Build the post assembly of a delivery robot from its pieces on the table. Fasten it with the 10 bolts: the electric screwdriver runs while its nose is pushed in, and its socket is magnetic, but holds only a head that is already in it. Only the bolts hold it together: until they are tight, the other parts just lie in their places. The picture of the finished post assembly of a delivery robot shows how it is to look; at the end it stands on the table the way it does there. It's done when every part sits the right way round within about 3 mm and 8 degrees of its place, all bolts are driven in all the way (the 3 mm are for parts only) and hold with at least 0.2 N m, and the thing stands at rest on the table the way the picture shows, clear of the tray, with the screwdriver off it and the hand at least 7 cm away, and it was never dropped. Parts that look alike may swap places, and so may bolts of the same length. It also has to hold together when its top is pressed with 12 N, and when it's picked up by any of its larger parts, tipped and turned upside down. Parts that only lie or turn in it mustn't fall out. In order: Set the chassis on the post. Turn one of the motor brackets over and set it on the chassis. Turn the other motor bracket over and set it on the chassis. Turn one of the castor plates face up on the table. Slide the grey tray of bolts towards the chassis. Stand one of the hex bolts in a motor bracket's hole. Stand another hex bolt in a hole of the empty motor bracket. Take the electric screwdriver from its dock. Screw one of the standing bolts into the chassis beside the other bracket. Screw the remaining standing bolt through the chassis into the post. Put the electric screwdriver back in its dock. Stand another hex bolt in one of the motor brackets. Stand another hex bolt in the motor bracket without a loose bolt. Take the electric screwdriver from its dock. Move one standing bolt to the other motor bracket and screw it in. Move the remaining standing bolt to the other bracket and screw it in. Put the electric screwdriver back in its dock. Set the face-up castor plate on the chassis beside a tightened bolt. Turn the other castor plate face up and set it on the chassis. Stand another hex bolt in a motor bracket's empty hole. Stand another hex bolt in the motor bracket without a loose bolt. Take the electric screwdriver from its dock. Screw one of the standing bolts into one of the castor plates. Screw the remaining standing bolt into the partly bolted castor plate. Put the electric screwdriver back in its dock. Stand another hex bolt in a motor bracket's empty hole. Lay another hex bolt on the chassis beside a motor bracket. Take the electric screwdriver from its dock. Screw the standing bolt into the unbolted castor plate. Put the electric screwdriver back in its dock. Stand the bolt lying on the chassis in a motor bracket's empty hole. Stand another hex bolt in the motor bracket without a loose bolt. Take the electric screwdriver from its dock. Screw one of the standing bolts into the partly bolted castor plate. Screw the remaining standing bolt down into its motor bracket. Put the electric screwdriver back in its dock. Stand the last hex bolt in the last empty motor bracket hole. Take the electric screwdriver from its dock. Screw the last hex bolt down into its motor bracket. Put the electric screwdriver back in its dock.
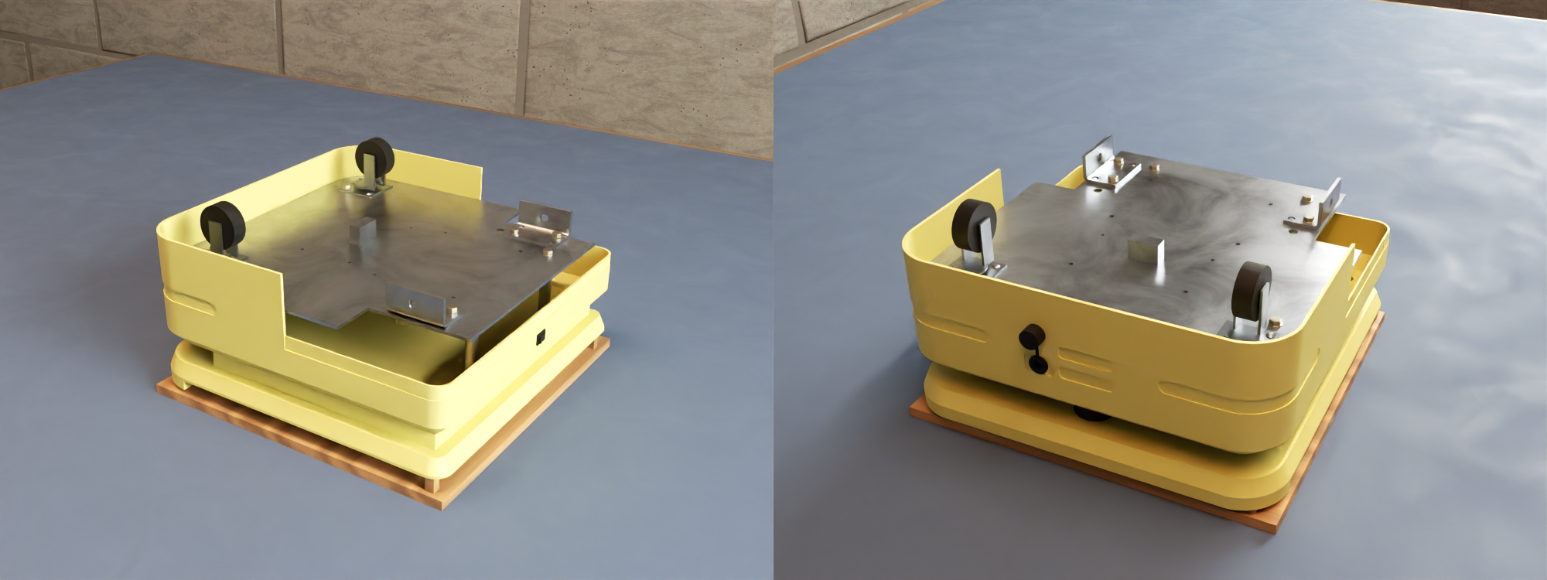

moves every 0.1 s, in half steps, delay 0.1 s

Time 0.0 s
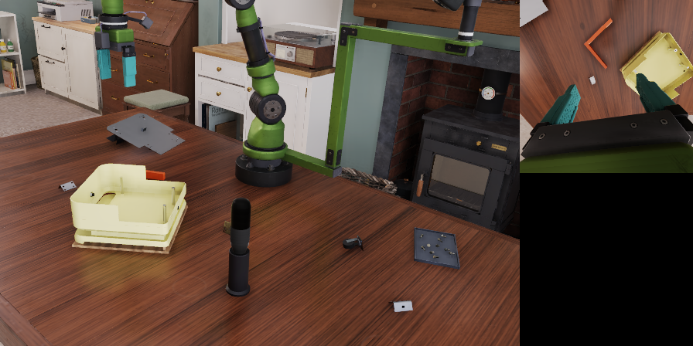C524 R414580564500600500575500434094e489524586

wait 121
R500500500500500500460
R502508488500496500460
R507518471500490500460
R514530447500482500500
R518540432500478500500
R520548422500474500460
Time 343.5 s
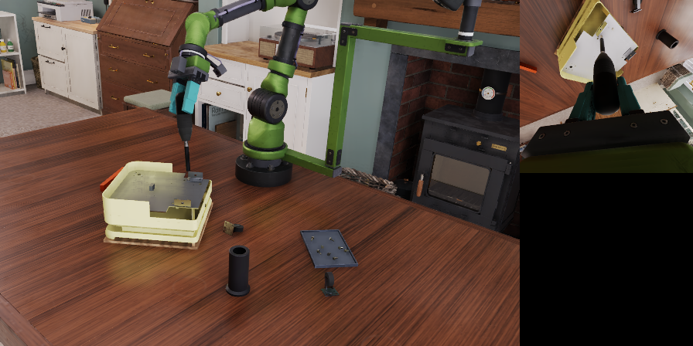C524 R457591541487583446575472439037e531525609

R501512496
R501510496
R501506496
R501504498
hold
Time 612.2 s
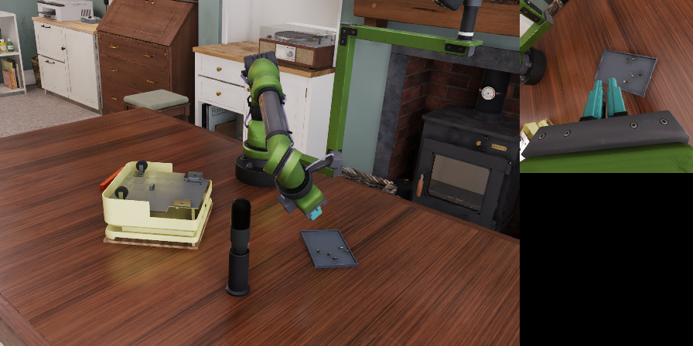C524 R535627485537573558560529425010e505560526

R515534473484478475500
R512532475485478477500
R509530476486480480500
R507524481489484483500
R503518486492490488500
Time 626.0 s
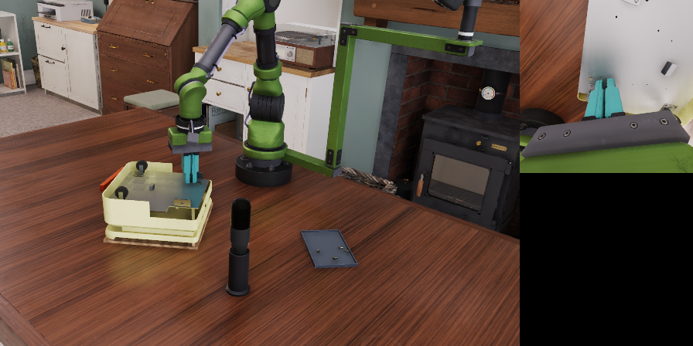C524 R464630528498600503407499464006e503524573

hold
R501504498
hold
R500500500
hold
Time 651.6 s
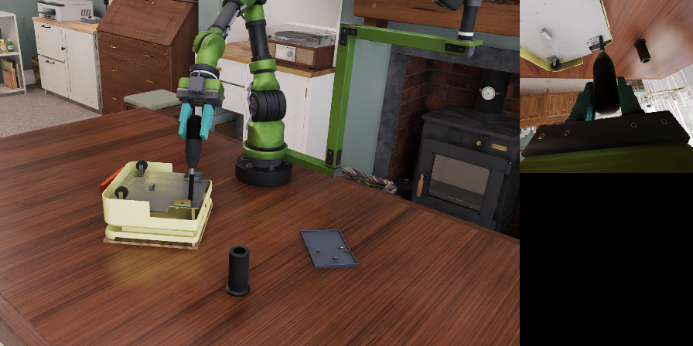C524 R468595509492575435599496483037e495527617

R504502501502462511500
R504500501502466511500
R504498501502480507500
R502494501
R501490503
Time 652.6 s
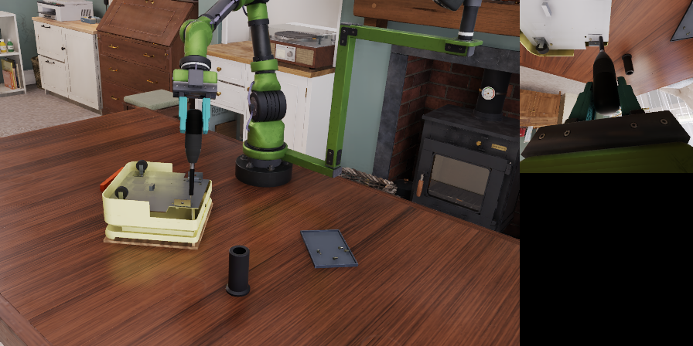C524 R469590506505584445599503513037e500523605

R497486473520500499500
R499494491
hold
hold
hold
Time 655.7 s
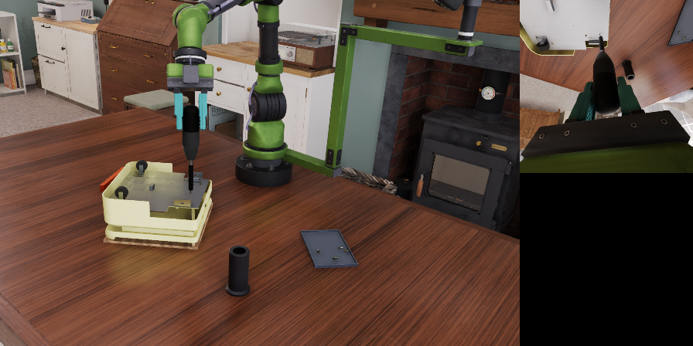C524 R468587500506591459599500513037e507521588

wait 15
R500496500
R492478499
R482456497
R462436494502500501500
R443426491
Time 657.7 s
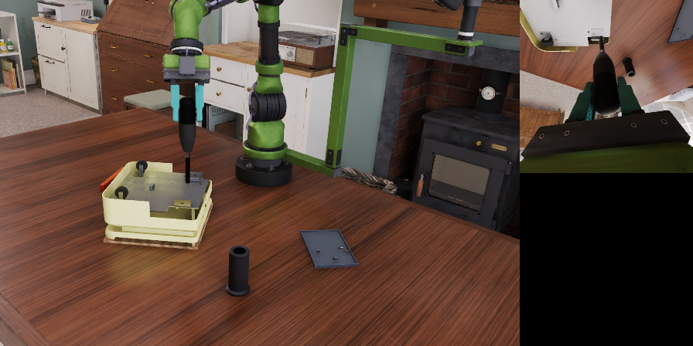C524 R466581499506591459599500514037e507521587

R423434487502500501500
R410450484
R401480483
R399508484502500501500
R405538485
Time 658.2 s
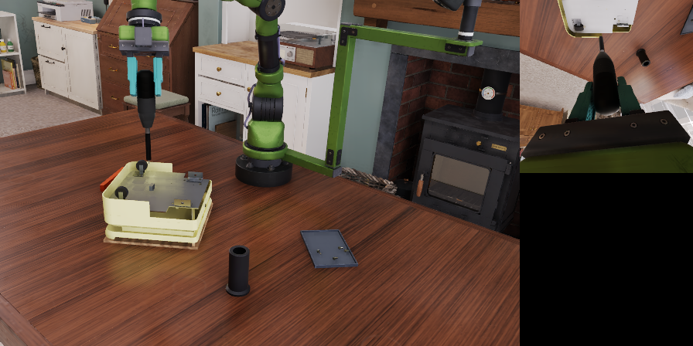C524 R444570496506592461599499514037e505527564

R417562487
R440574490
R460574493
R480560497502500501500
R492544499
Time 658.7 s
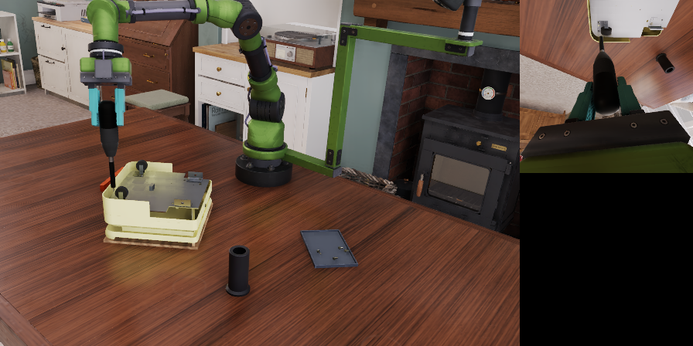C524 R426587493506592462599499514037e493536551

R500524500
hold
hold
hold
Re477480543
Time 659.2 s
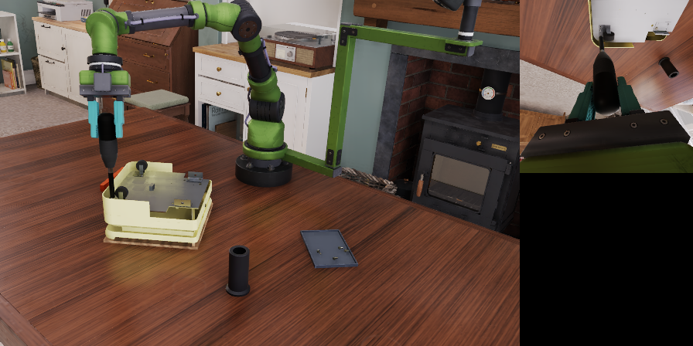C524 R426591493506593463599499514037e492537550

hold
hold
hold
hold
hold
hold
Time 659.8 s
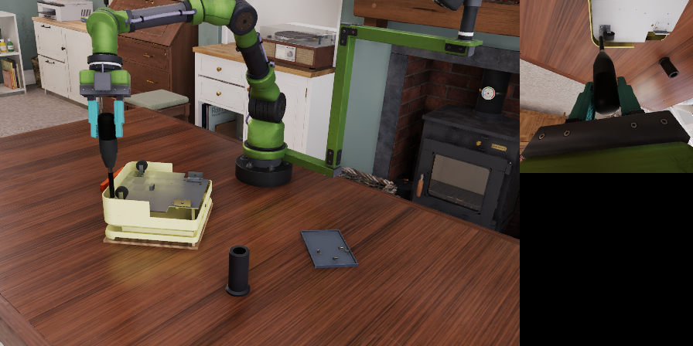C524 R426591493506593463599499514037e489534555

hold
hold
hold
hold
hold
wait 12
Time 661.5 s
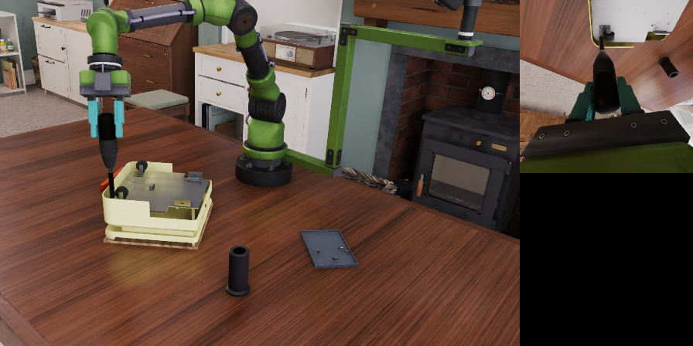C524 R426591493506593463599499514037e489534555

hold
hold
hold
hold
hold
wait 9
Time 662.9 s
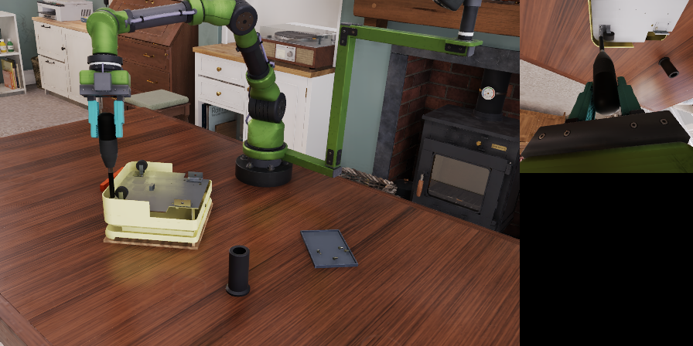C524 R426591493506593463599499514037e489534555

hold
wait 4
R498500499
R497502497
R499504497
R500506500
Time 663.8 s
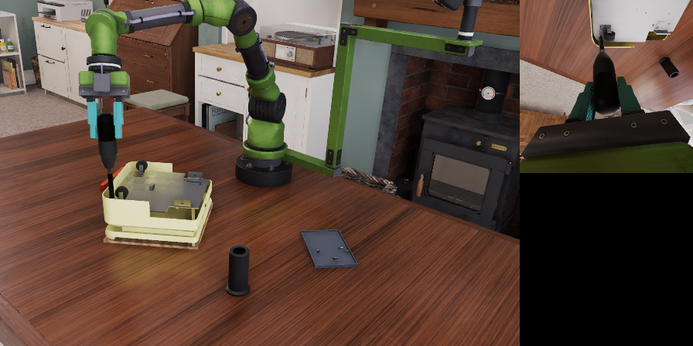C524 R426592493506593463599499514037e489535555

R501506503
R500504504
R499504504
R499504502
R499506502
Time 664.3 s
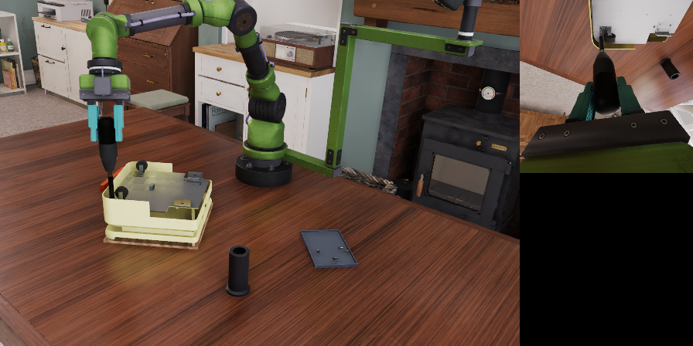C524 R426594493506592462599499514037e489535555

R499506502
R500498500500500500500
hold
hold
hold
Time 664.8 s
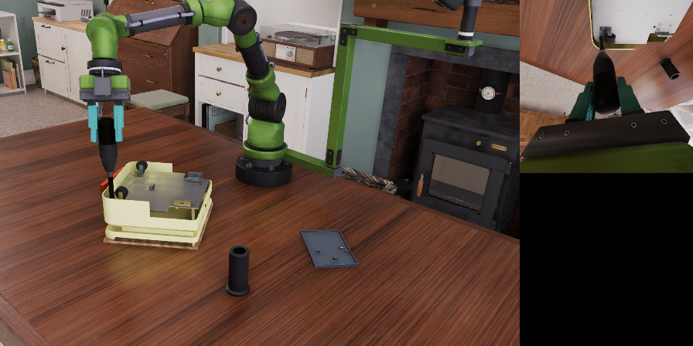C524 R426594493506592462599499514037e489534555

hold
hold
hold
hold
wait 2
R501500496
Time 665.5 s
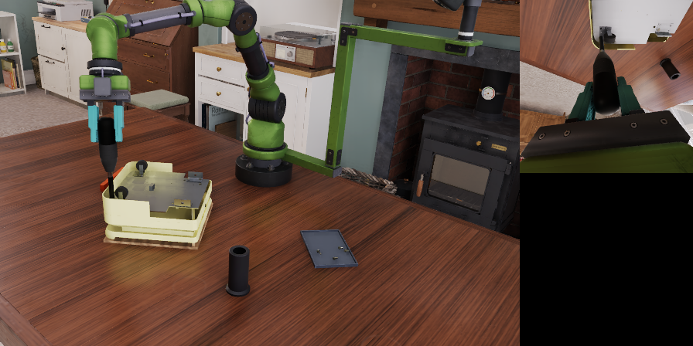C524 R426594493506592462599499514037e489535555

R503500493
R503500493
hold
R497500501
R495500507
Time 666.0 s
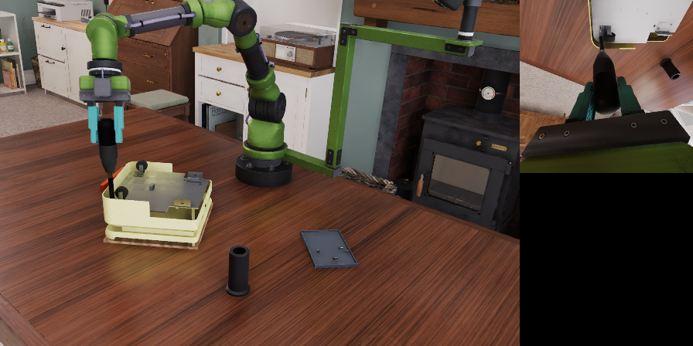C524 R426594492506593463599499514037e489535554

R497500507
hold
R500500500
R501500498
R501500498
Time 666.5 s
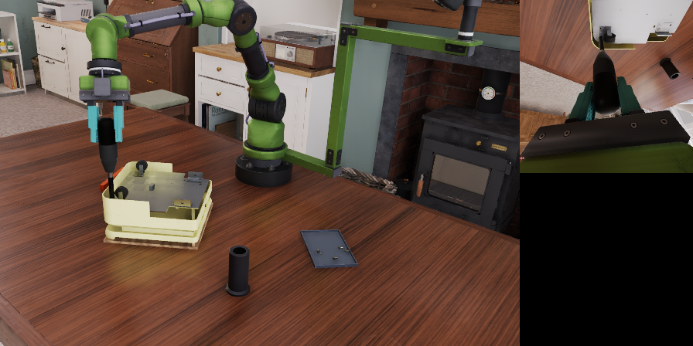C524 R426594493506592462599499514037e489535555

hold
hold
hold
Re482492525
hold
hold
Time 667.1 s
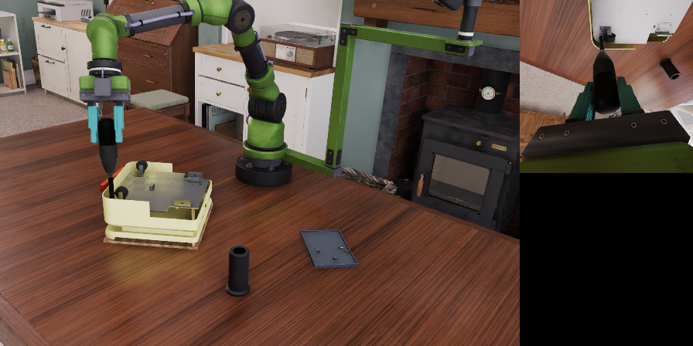C524 R426594493506593463599499514037e488534557

hold
hold
hold
hold
hold
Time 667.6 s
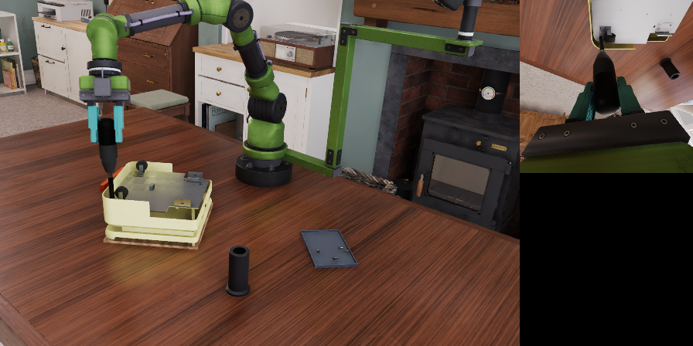C524 R426594493506592462599499514037e487534558

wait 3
R500502500
R500506500
R501508498
R501508498
R501508498
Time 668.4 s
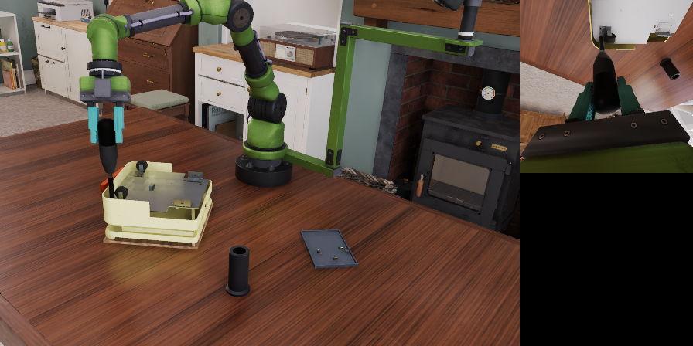C524 R426594493506592463599499514037e487534558

R500510500
hold
hold
hold
hold
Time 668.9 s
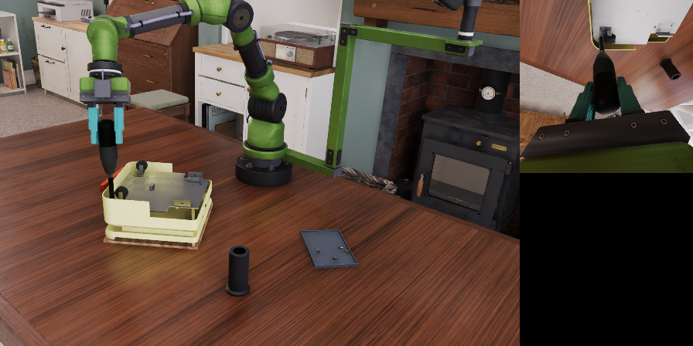C524 R426595493506592462599499514037e487534558

R501510498
hold
hold
hold
R500508500
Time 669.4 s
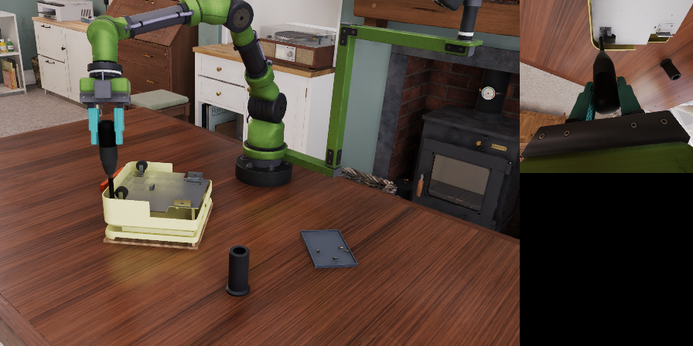C524 R426595493506593463599499514037e487534558

R500510500
hold
hold
hold
hold
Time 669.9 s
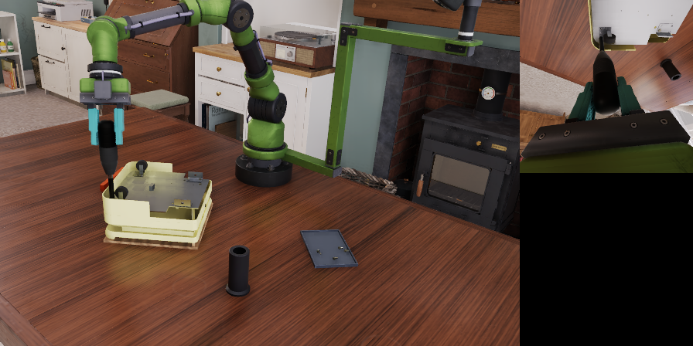C524 R426595493506592462599499514037e487534558

hold
R500510500
hold
hold
R499510497
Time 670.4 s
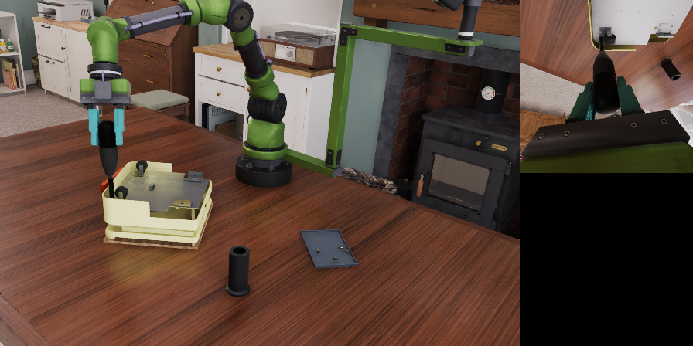C524 R426596493506592462599499514037e487534558

hold
hold
R500510500
hold
hold
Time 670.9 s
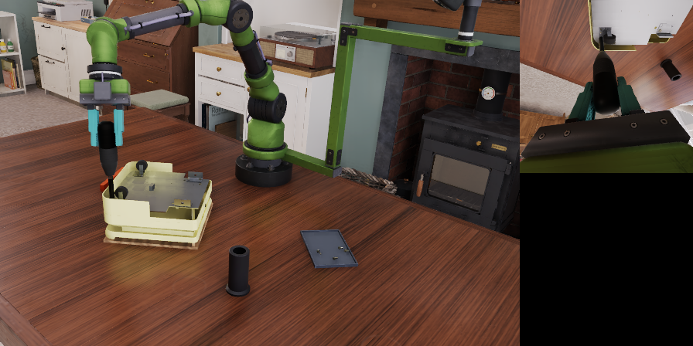C524 R426596493506592462599499514037e487534558

hold
hold
hold
R500512500
R500510500
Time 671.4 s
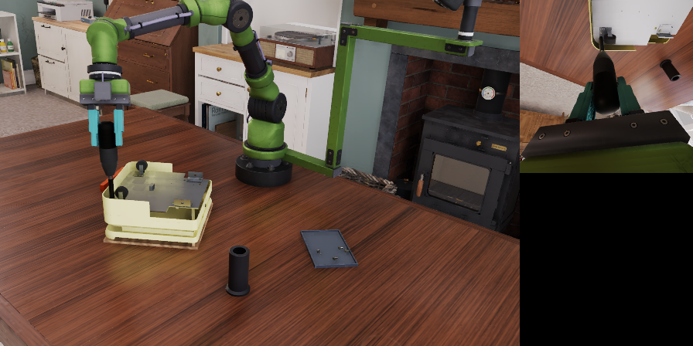C524 R426596493506592462599499514037e486534558

hold
hold
hold
hold
hold
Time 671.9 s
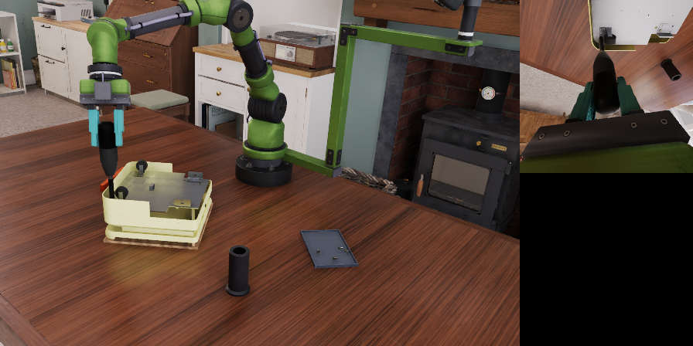C524 R426596493506592462599499514037e487534558

hold
R500504500
R500494500
R500484500
R500476500
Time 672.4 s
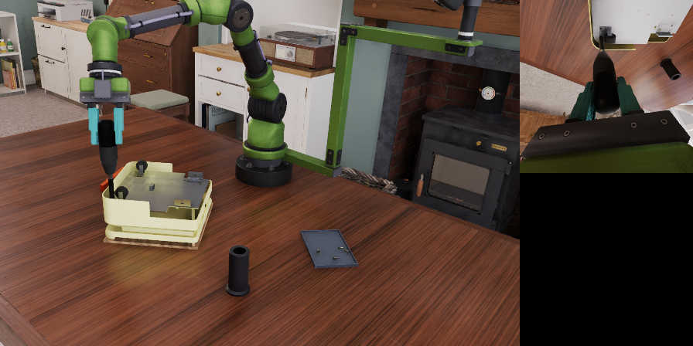C524 R426595493506592462599499514037e487534558

R500464500
R500470500
R500480500
hold
hold
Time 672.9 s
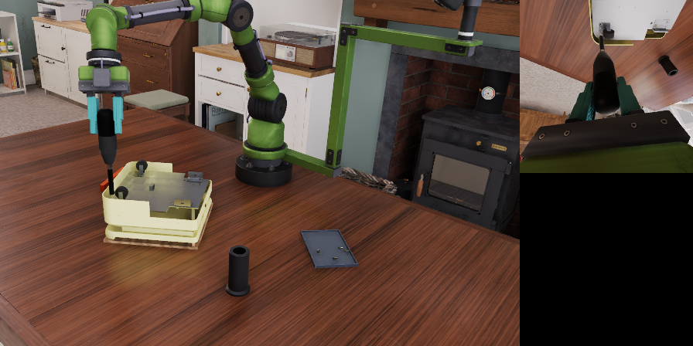C524 R426589493506592462599499514037e487533559

hold
hold
Re492498510
hold
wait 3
R500498500
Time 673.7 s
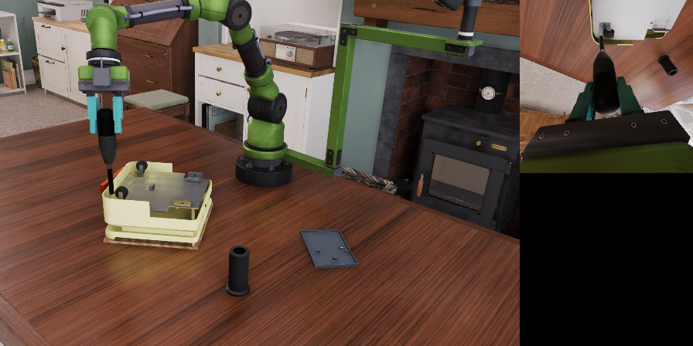C524 R426589493506592462599499514037e486533560

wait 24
R502490505500504500500
R506474511498510499500
R515466527495518496500
R529474548494528493500
R539484565492534493500
R545490571492536493500
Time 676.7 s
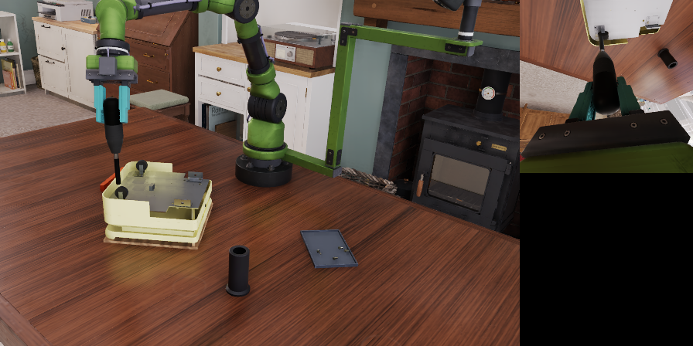C524 R429584499503591459600497501037e491528567

R546492576493536491500
R546496576491536490500
R544498579489536489500
R546500580489534489500
R546500580490534487500
